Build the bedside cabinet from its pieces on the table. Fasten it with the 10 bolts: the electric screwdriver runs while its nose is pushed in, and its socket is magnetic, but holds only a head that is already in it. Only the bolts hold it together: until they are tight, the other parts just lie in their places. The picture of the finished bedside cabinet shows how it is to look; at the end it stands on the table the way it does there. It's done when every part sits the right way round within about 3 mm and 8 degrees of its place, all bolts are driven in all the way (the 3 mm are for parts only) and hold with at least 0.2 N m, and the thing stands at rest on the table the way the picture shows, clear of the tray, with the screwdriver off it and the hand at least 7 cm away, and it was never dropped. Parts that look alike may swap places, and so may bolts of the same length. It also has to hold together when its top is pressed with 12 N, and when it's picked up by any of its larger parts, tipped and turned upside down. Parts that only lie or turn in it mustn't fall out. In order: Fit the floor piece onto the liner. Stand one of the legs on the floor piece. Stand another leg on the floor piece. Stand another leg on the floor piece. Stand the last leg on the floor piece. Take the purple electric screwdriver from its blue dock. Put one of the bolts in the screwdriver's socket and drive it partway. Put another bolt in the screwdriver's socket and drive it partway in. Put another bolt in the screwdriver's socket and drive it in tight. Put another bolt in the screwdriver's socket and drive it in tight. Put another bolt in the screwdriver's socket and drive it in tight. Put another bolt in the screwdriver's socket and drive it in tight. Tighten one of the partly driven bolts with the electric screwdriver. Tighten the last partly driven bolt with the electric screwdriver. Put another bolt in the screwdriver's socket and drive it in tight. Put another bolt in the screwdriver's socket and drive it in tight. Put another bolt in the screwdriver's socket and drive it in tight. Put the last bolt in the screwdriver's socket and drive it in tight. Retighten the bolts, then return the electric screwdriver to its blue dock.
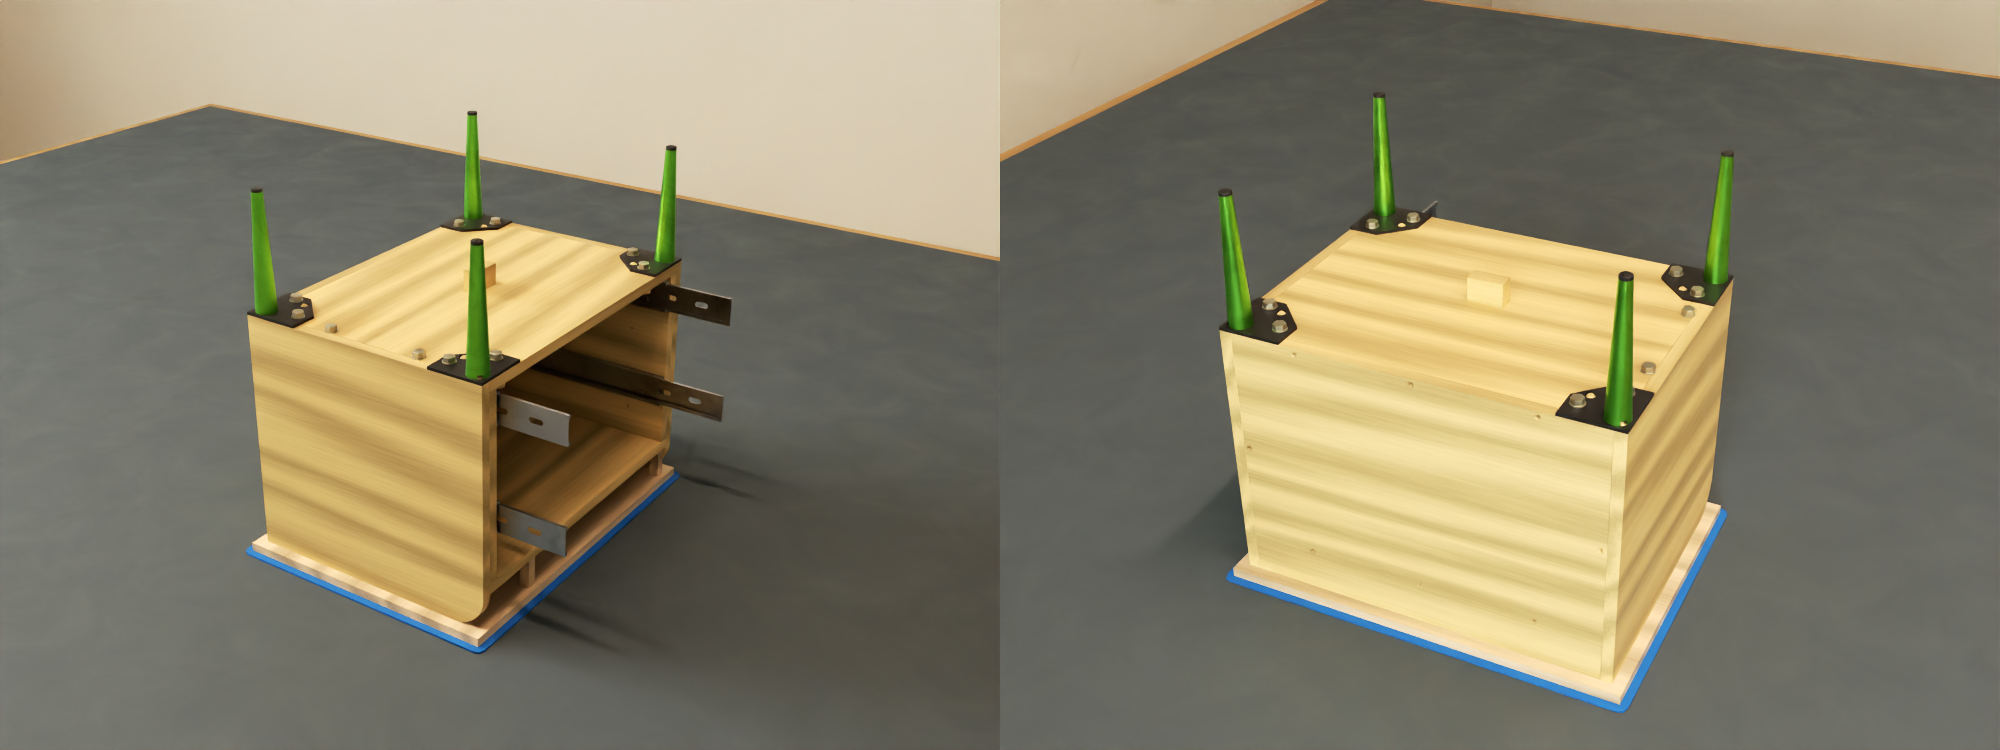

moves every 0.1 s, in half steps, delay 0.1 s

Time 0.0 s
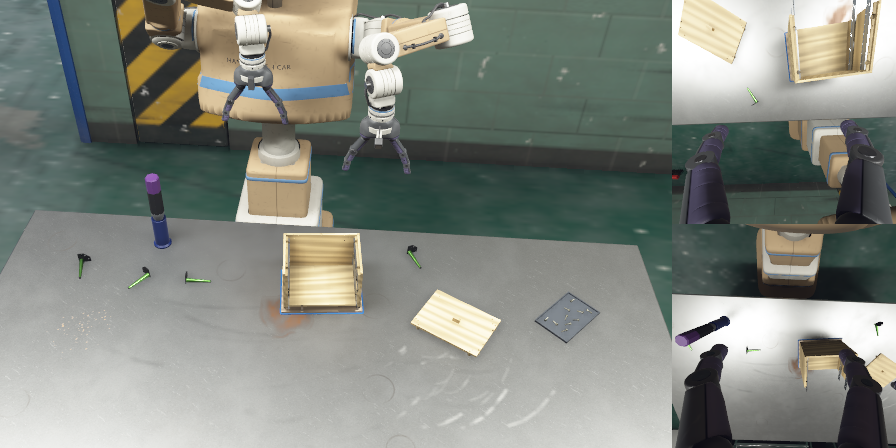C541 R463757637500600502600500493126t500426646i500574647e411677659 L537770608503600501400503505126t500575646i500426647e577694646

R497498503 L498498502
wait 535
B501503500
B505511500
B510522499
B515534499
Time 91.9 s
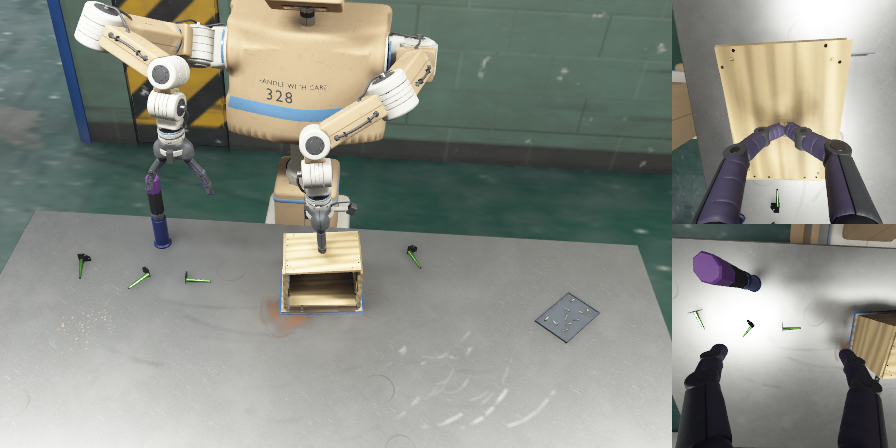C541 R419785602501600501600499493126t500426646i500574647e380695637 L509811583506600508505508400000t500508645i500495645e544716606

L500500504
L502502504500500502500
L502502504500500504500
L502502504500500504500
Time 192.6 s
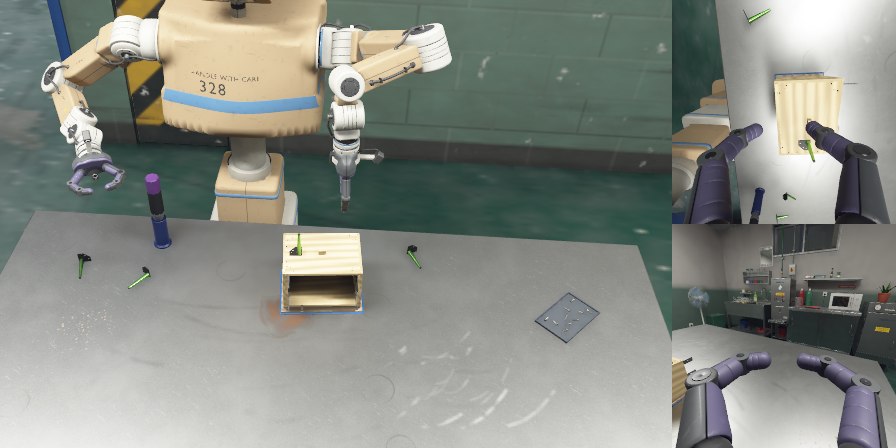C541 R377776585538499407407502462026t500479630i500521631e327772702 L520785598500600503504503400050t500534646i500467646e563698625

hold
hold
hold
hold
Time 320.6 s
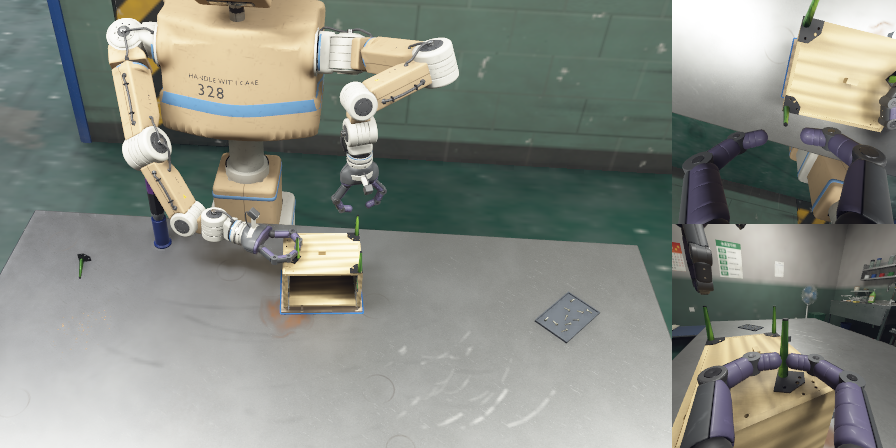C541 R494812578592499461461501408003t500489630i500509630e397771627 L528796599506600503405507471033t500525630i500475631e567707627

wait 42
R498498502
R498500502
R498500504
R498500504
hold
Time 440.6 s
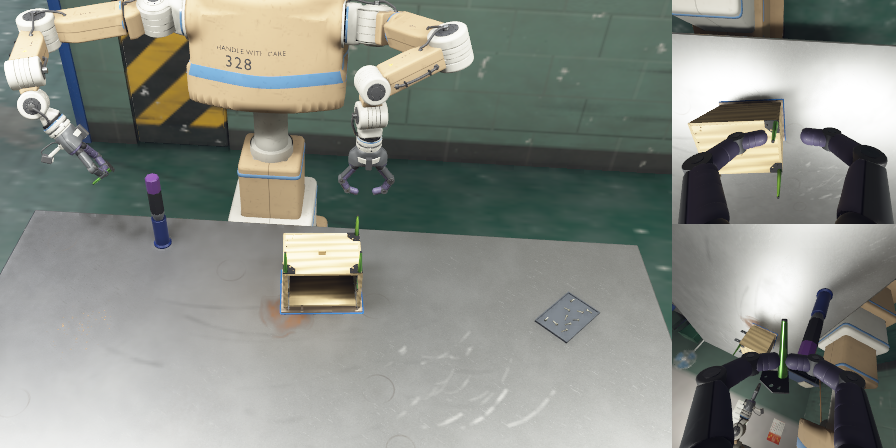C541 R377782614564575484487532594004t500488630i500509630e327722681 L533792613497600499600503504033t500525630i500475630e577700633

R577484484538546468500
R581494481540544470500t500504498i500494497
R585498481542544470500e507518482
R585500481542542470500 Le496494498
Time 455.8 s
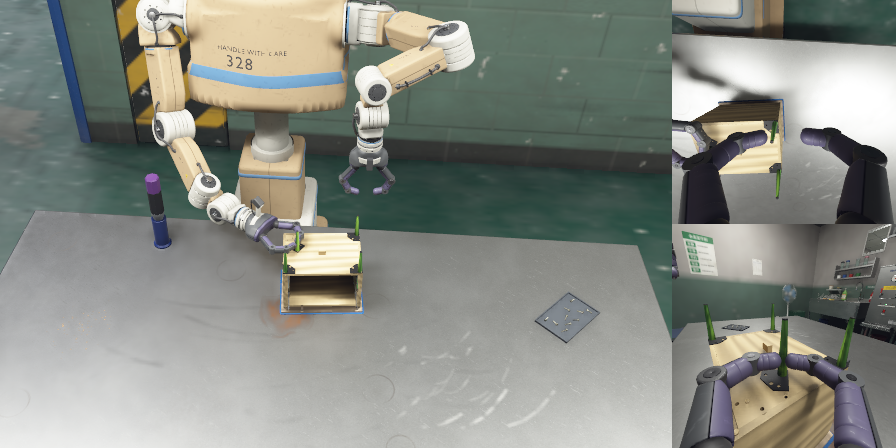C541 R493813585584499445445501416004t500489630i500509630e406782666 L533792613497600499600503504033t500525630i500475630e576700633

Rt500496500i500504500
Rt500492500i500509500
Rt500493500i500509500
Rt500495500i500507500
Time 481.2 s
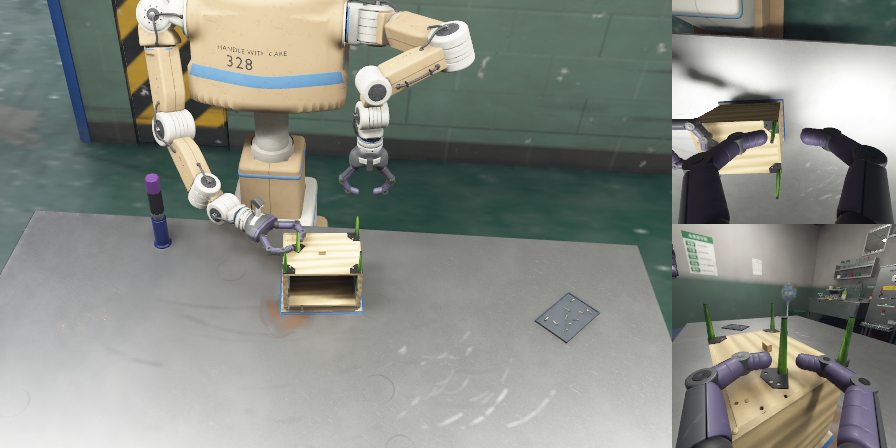C541 R493814585583499445445501417024t500479630i500520631e406782666 L533792613497600499600503504033t500525630i500475630e576700633

R496470504
R494446504t500499500i500501500 L496490500500498500500t500499500i500501500
R490430507 L490474499500494500500t500497500i500504499
R487422511498498502500 L473462489500484500500t500495498i500507497
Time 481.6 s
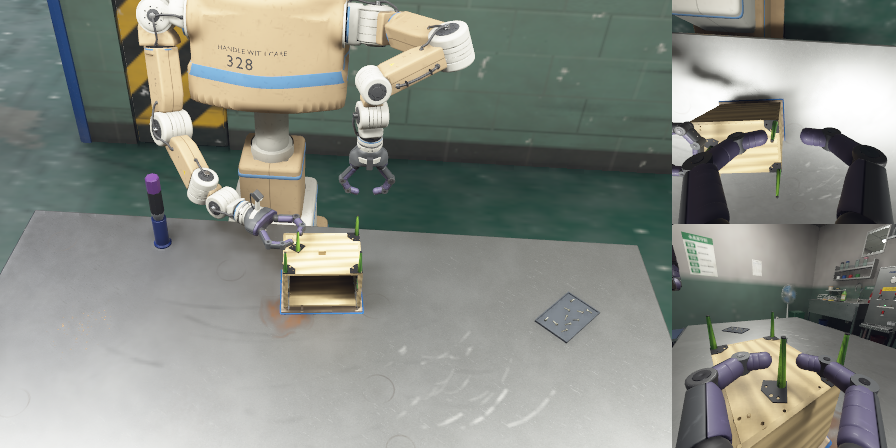C541 R493807585583499445445501417025t500479630i500520631e404783668 L533791613497600499600503505032t500525630i500476630e576699633

R475420517495498514500 L444474473500468500500t500494498i500508497
R461430522488496531500 L419494454500452500500t500502501i500498502
R443454525481492549500 L405506445500442498500
R435476528476488563500 L403510445500440498500i500495502e394510462
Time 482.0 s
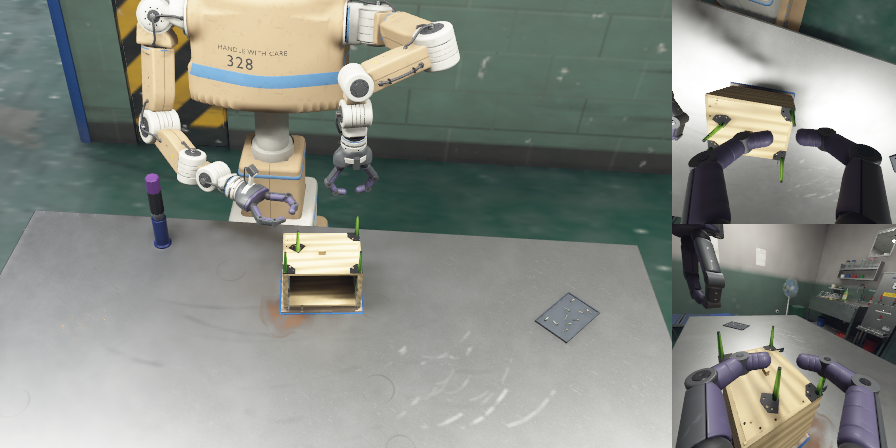C541 R487793588584509446447489416026t500478630i500521631e395785672 L521788606497600499595503530025t500522629i500480629e567698628

R432486532474484572500 L401512447498440500500e388504472
R436488534474478572500 L405512447498440500500
R438488532476474569500 L413514449496442500500
R438490530478468569500 L425520454496448502500
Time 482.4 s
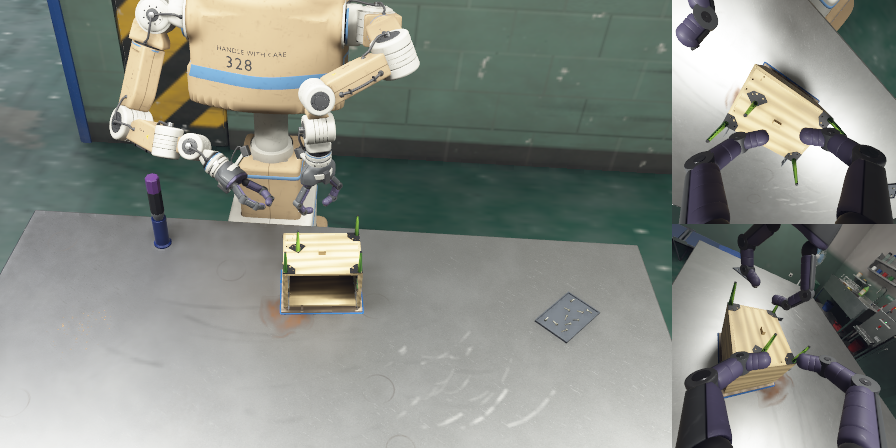C541 R472791594578540451472453416026t500478630i500521631e379780666 L500791594499600499574502567031t500524630i500477630e544700622

R436490530482464569500 L452530471498462502500
R436488530486460569500e473392407 L477532485498476500500
R437488528488458567500e477372407 L494520496
R437490526492454565500e483360417
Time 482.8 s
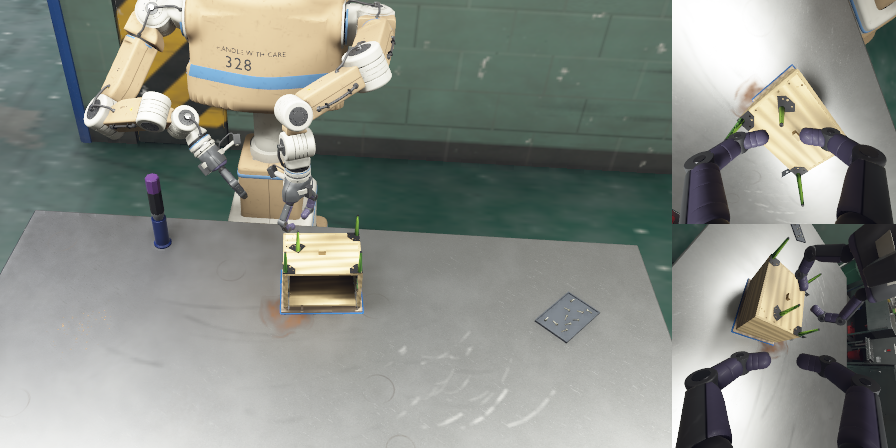C541 R458790600563567461519438424026t500478630i500521631e370764650 L490797588500600498556502583031t500524630i500477630e529707621

R437492526495450562500e494360430
R435490526499446562500e505362446
R435490528503444560500e516370459
R438490530507442556500e522378469
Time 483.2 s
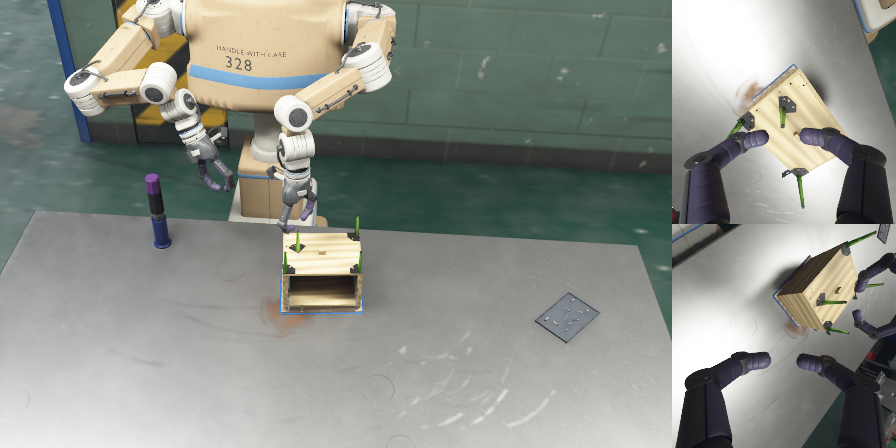C541 R444789605541588476566453442026t500478630i500521631e367737637 L490797588499600497556503583031t500524630i500477630e529707621

R436490532511438553500e529384476 Le496502500
R434490532515438551500e533394486
R430488532519440545500e534400494
R420496539518450539500e516418505
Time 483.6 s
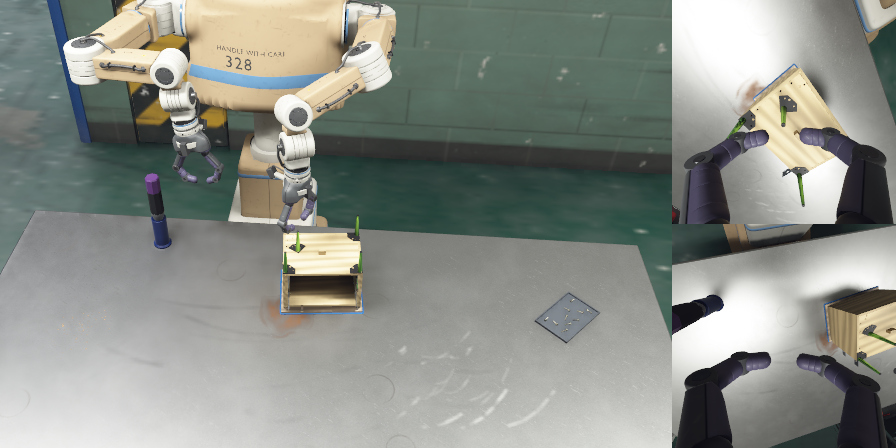C541 R430788611514599493596485475026t500478630i500521631e371714632 L490797588499600497556503583031t500524630i500477630e529707621

R408488543511468523500e475426525
R399490550507486512500e438440544
R397490550e425446556
R404492545e429454558
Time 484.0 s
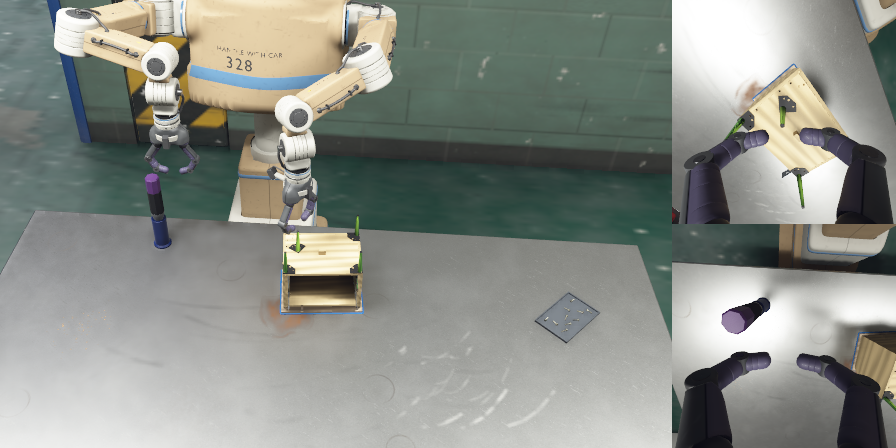C541 R410787619500600501600500495026t500478630i500521631e366699637 L490797588499600497556503583031t500524630i500477630e529707621

R426492536
R451490525
R475494515
hold
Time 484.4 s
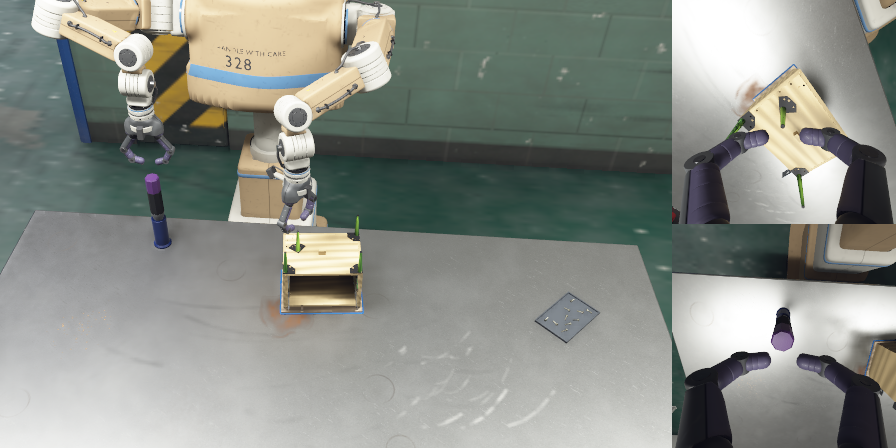C541 R396786626500600502600500495026t500478630i500521631e353693648 L490797588499600497556503583031t500524630i500477630e529707621

hold
hold
hold
hold
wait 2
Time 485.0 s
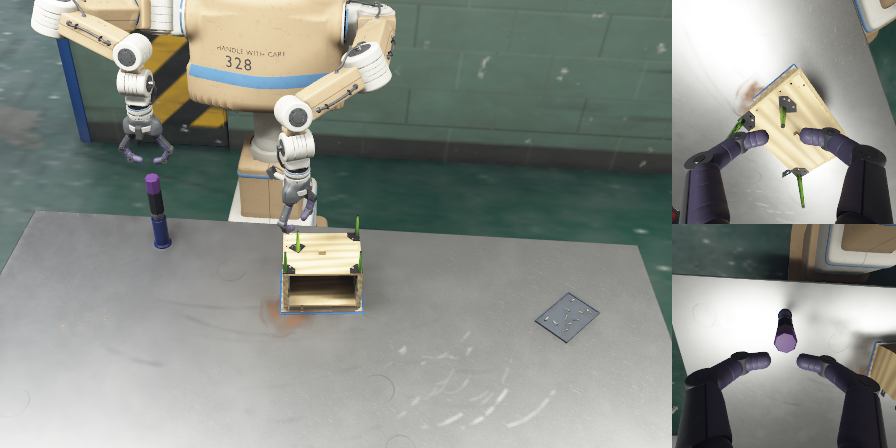C541 R396786626499600502600501494026t500478630i500521631e353693648 L490797588499600497556503583031t500524630i500477630e529707621

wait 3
L502500504
L502516502
L502536502500498502500
L504548502
L504548502
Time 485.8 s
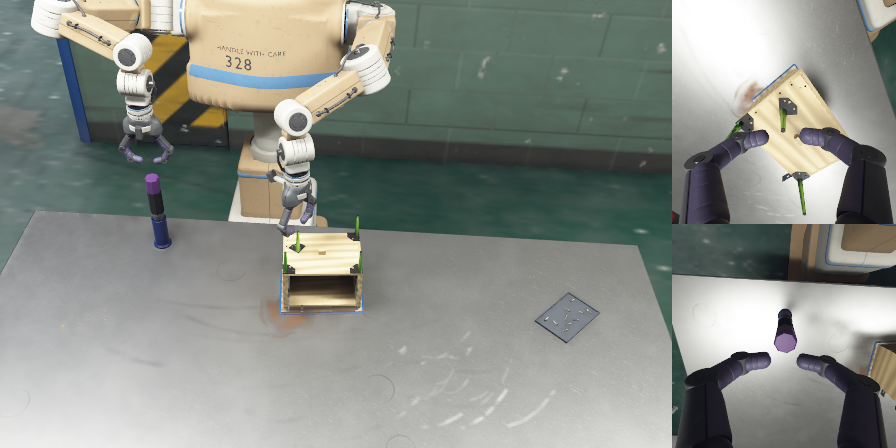C541 R396786626499600502600501494026t500478630i500521631e353693648 L490801588499600497556503583031t500524630i500477630e529710620

L502546502
L502540502
L502526502
hold
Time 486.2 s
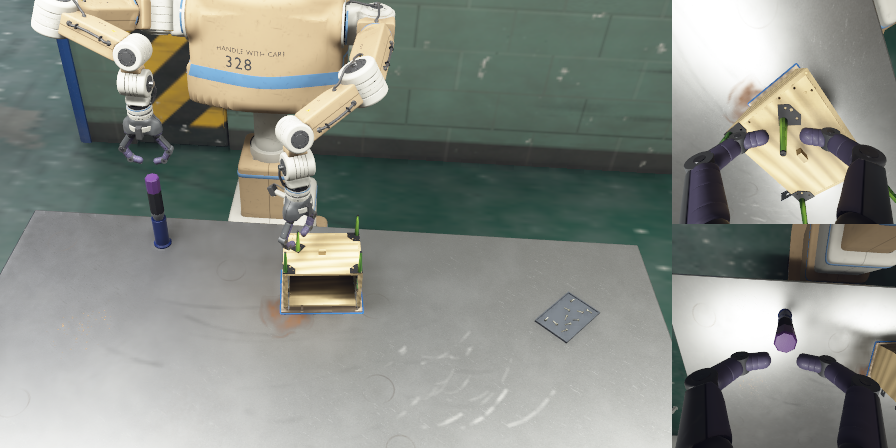C541 R396786626499600502600501494026t500478630i500521631e353693648 L490811588499600497555503583031t500524630i500477630e528717620

hold
hold
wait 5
Lt500497500i500501500
Lt500494500i500505500
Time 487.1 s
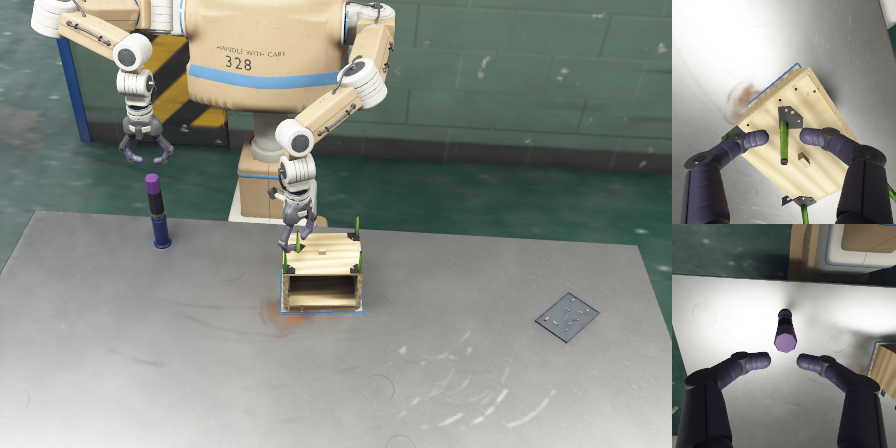C541 R396786626499600502600501494026t500478630i500521631e353693648 L490812587499600497555503583031t500524630i500477630e527718620

L502498502
Li500505500
L502500502t500498500i500505500
Lt500498500i500504500
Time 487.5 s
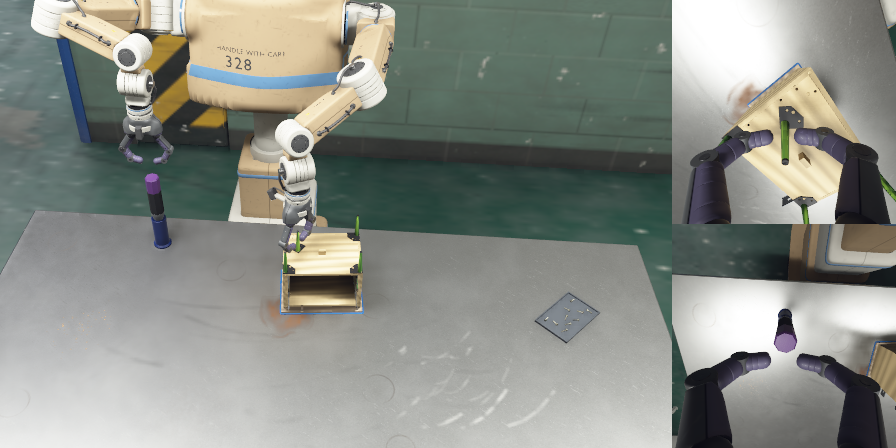C541 R396786626499600502600501494026t500478630i500521631e353693648 L490812587499600497555503583020t500519630i500482630e527718620

Lt500497500i500503500
Lt500500499i500503499
Lt500496497i500508496
Lt500493496i500513493
Li500510495
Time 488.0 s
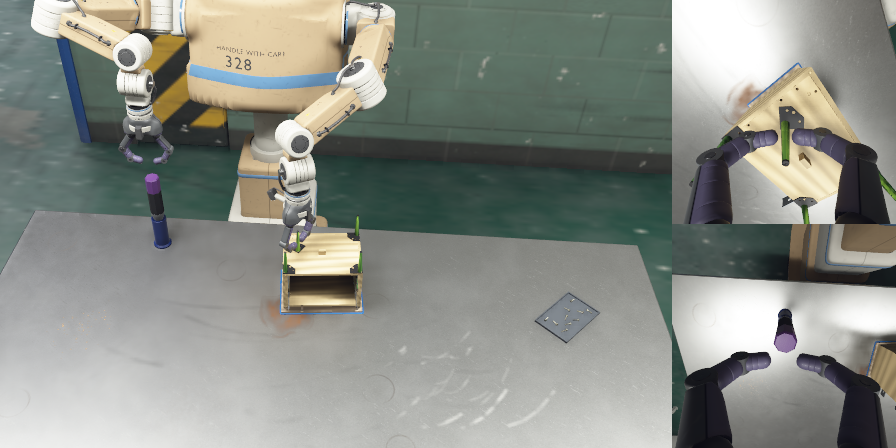C541 R396786626499600502600501494026t500478630i500521631e353693648 L490812587499600497555503583012t500516629i500488629e527718620

Lt500494498i500509496
Lt500494497
Lt500492496i500513493
Lt500491495i500513492
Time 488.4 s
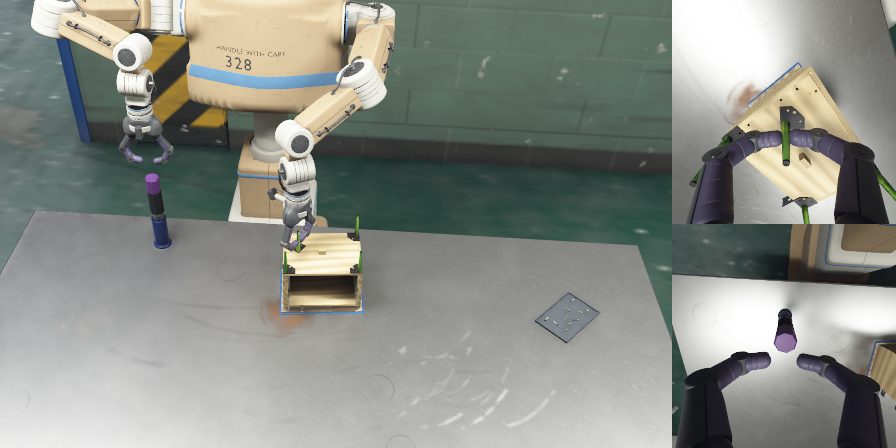C541 R396786626499600502600501494026t500478630i500521631e353693648 L490812587499600497555503583004t500513628i500492628e527718620

Lt500489494i500516491
Lt500488494
Li500517490
hold
hold
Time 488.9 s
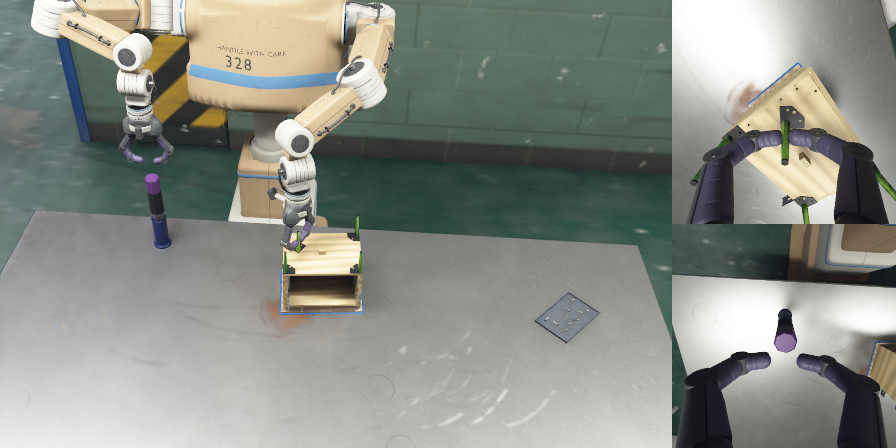C541 R396786626499600502600501494026t500478630i500521631e353693648 L490812587499600497555503583004t500512629i500491629e527718620

hold
hold
hold
Li500517489
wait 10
L504496504500506500500
L502486502500528500500
L502474502500550500500
L500466504500562500500e490464503
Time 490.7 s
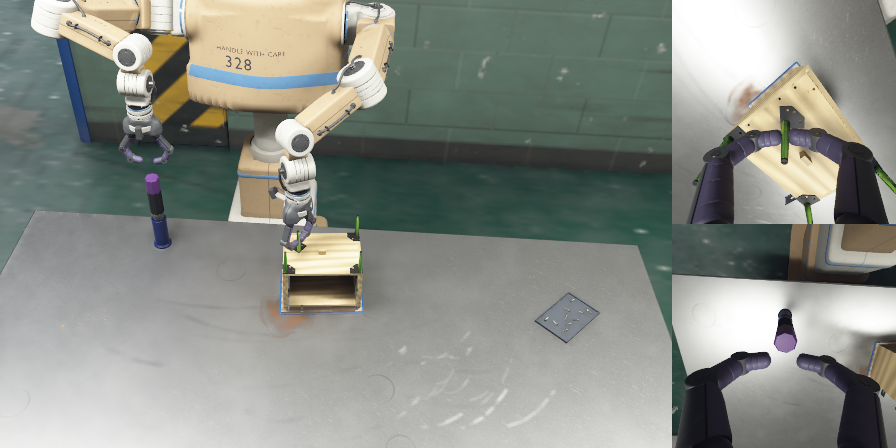C541 R396786626499600502600501494026t500478630i500521631e353693648 L490811587498600497562503579004t500512629i500491629e527717620

L502464504500566500500i500518488
L502464504500568500500
L502468504502564500500
L502464502500566500500
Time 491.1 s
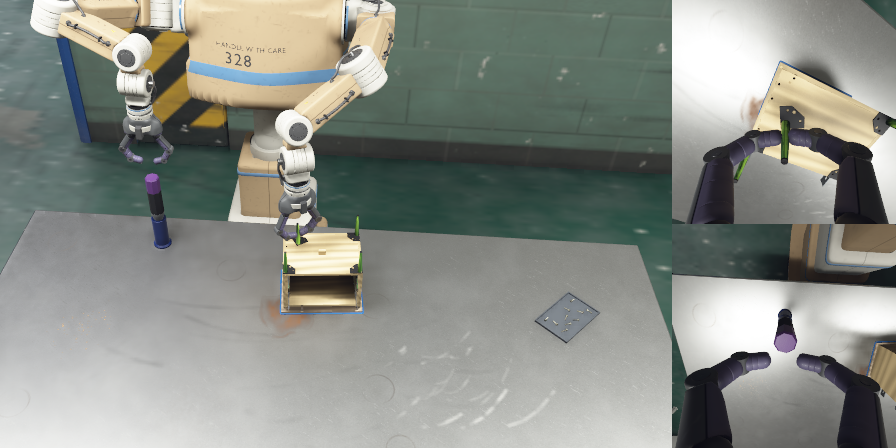C541 R396786626499600502600501494026t500478630i500521631e353693648 L491805588498600498590503544004t500512629i500491629e527709621

L500470506500566500500
L499476512500566500500
L495484518500566500500
L491492527500566500500e496494506
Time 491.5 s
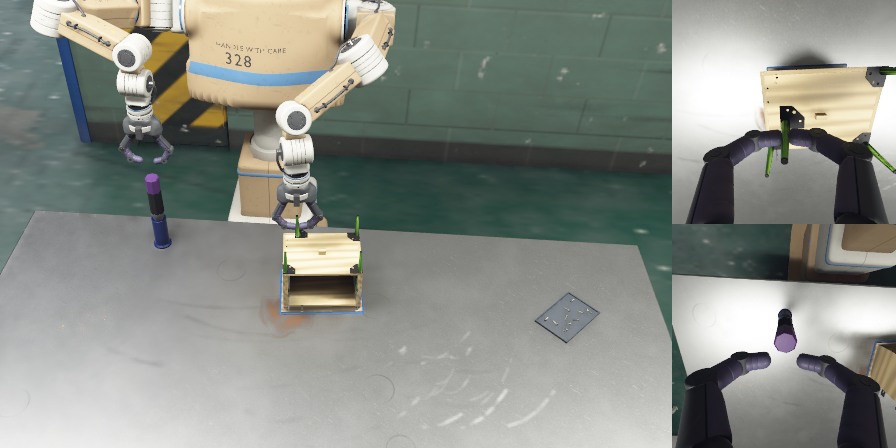C541 R396786626499600502600501494026t500478630i500521631e353692648 L491799588497600499600503498004t500512629i500491629e526703621

L488498531502564500500
L488500533502564500500
L488498531500564500500
L488502531500566502500
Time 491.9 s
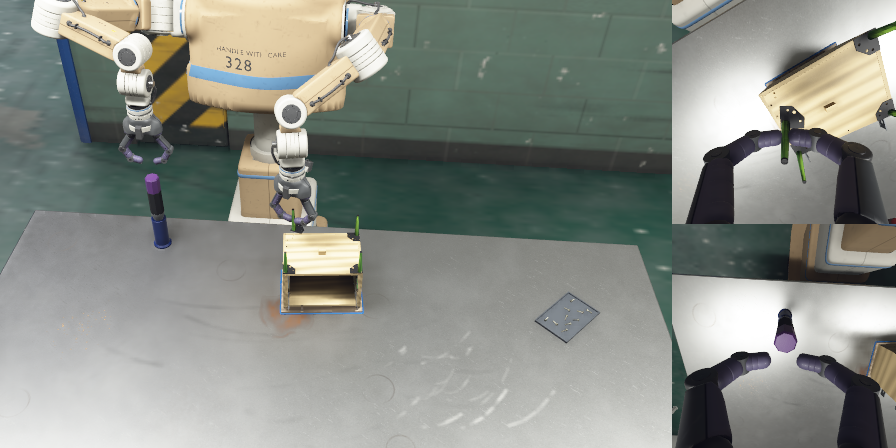C541 R396786626499600502600501494026t500478630i500521631e352693649 L490798593497600501588503453004t500512629i500491629e526701623

L488504531500566502500e492500500
L489508527500564500500e494512498
L489516525500566500500
L493524518502566500500e490520497
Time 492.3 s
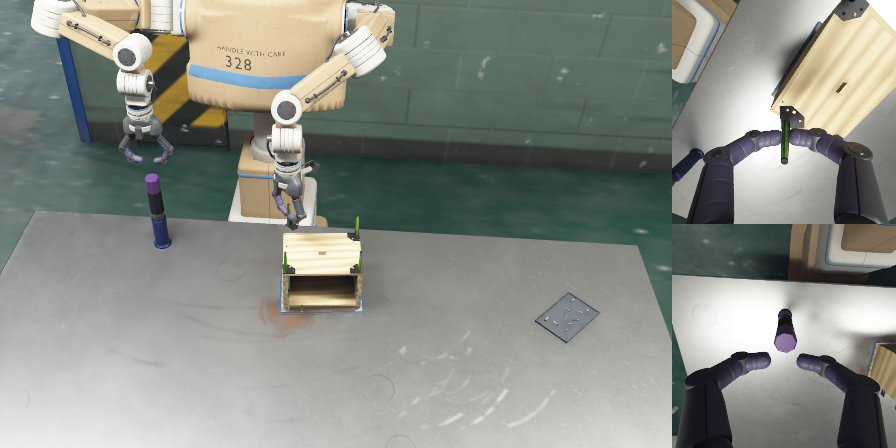C541 R396786626499600502600501494026t500478630i500521631e353693648 L487800598498600502558503418004t500512629i500491629e525700623

L497528514500566500500
L501534510500560502500e494530494
L500532508500550502500
L500518504e498524496
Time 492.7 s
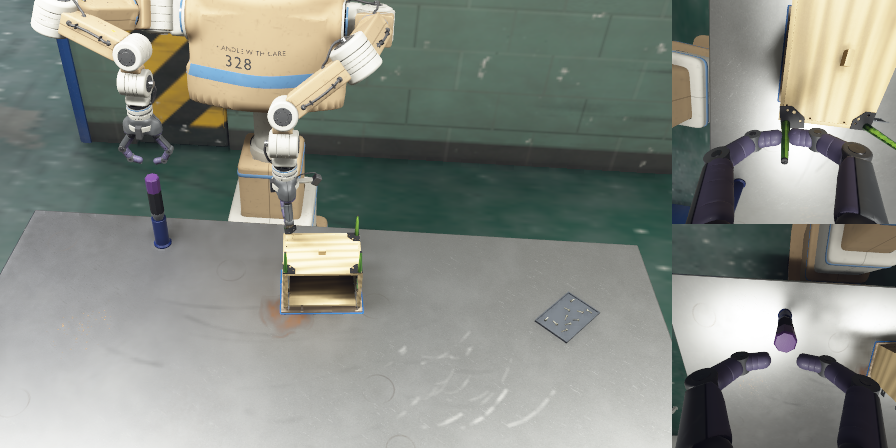C541 R396786626499600502600501494026t500478630i500521631e353693648 L486806599499600504516504401004t500512629i500491629e523704622

L502504504498508500500
hold
hold
L502496502500500500500
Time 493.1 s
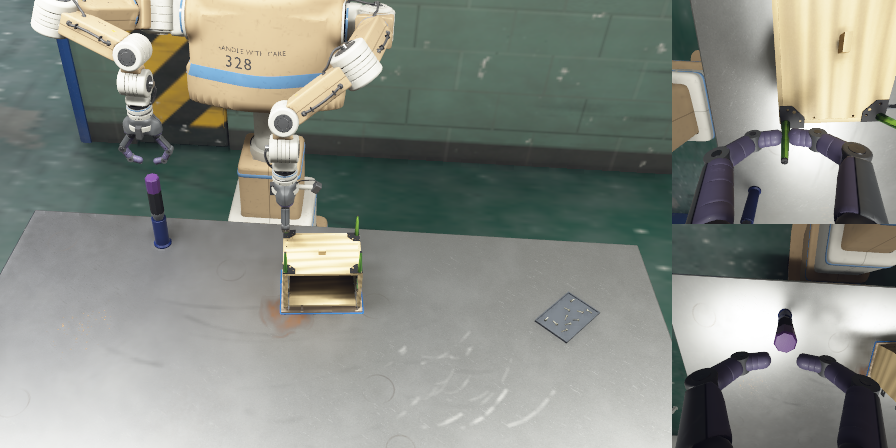C541 R396786626499600502600501494026t500478630i500521631e353693648 L486809599499600503504503400004t500512629i500491629e523706622

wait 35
Li500518487
hold
hold
hold
hold
hold
hold
hold
hold
hold
hold
hold
hold
hold
hold
hold
hold
hold
hold
hold
L502500502
L502504504502500500500
L502508504504500500500
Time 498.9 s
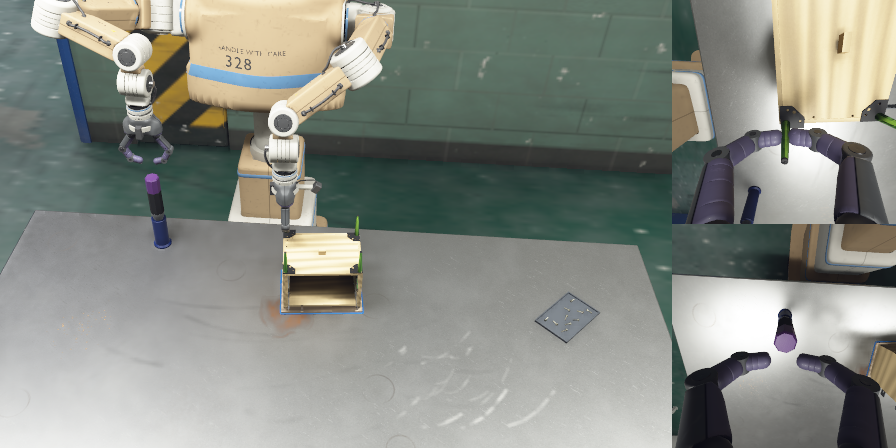C541 R396786626499600502600501494026t500478630i500521631e353693648 L486809599500600503504503400004t500512629i500491629e523706622

L502506504504500500500
L502502504
L502500504
L502500504
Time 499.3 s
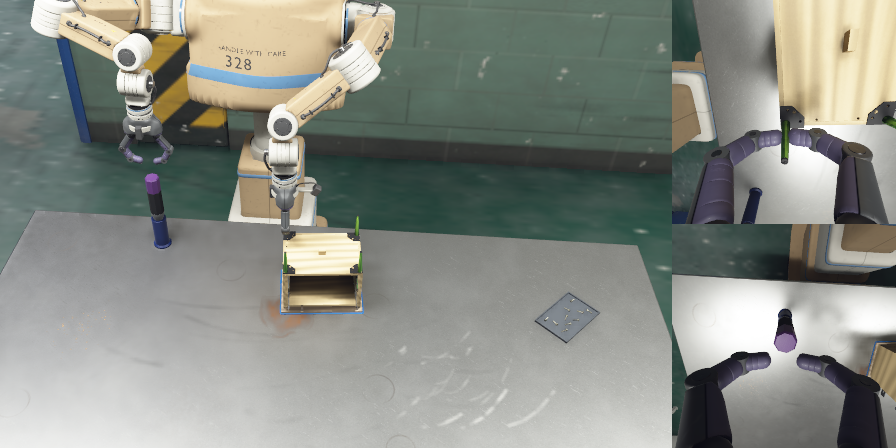C541 R396786626499600502600501494026t500478630i500521631e353693648 L486810600500600506504506400004t500512629i500491629e522708622

L502502502
hold
L502500502
L502500504
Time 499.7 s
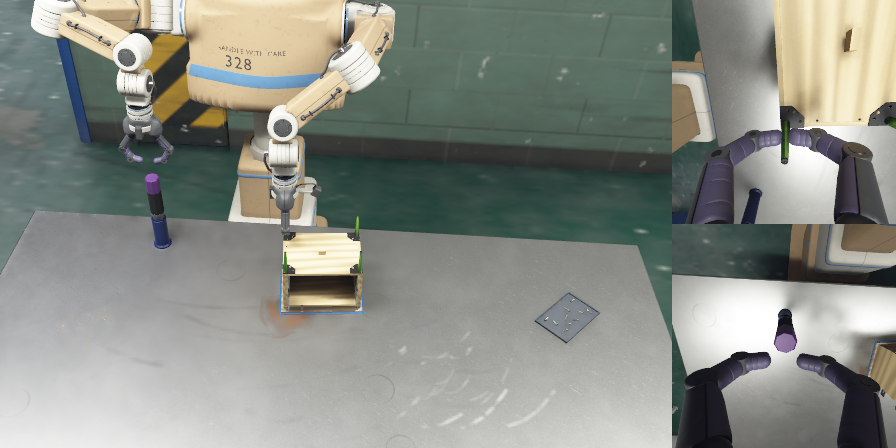C541 R396786626499600502600501494026t500478630i500521631e353693648 L486811600500600506504506400004t500512629i500491629e522708622

L502502504
hold
L502500502
hold
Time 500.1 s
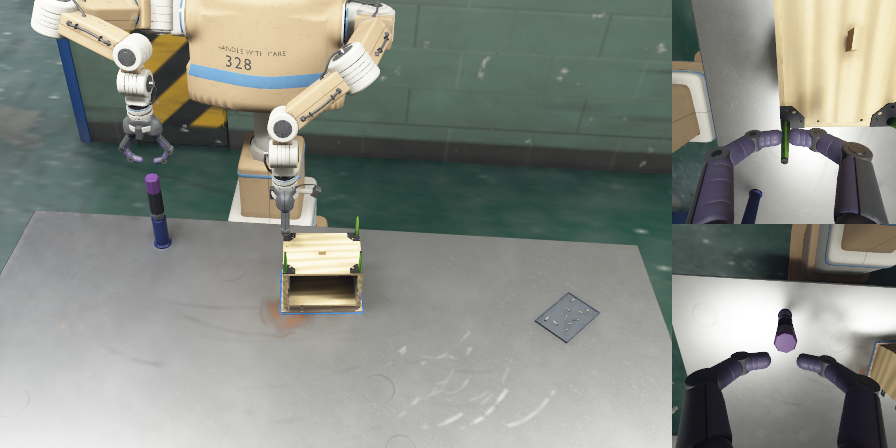C541 R396786626499600502600501494026t500478630i500521631e353693648 L486812600500600506504506400004t500512629i500491629e522709622

hold
hold
L502500502
hold
hold
L502498502
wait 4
Le520550491
hold
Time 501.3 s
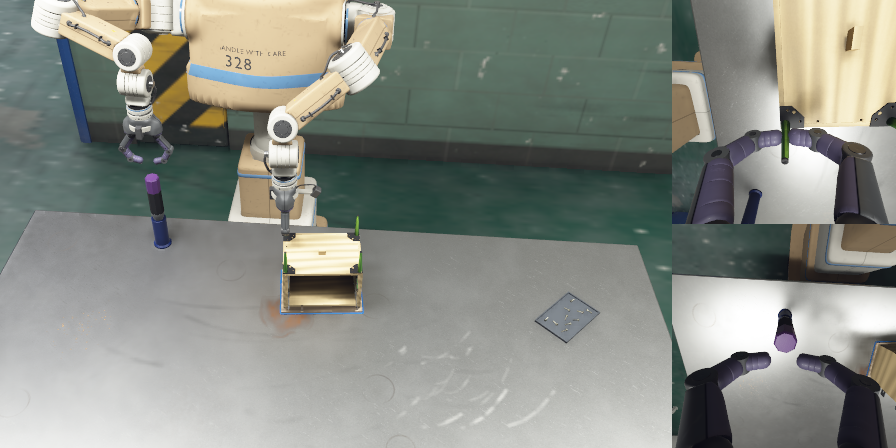C541 R396786626499600502600501494026t500478630i500521631e353693648 L486812600500600506504506400004t500512629i500491629e522709622

hold
hold
hold
hold
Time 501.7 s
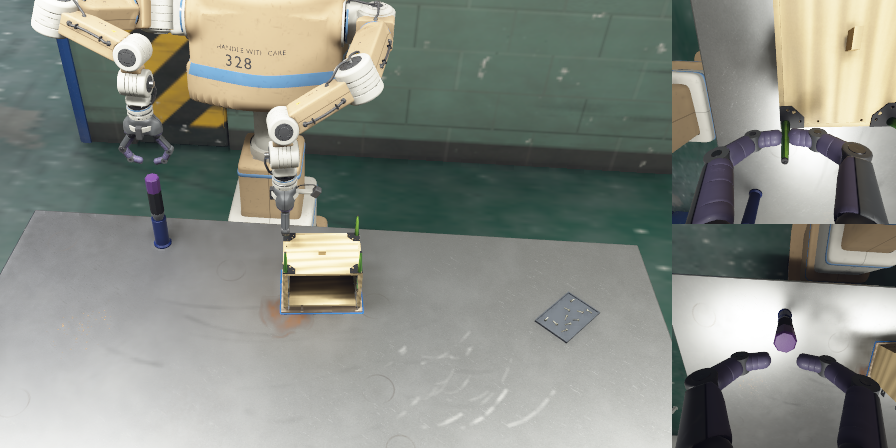C541 R396786626499600502600501494026t500478630i500521631e353693648 L486812600500600506504506400004t500512629i500491629e525715621

hold
hold
hold
hold
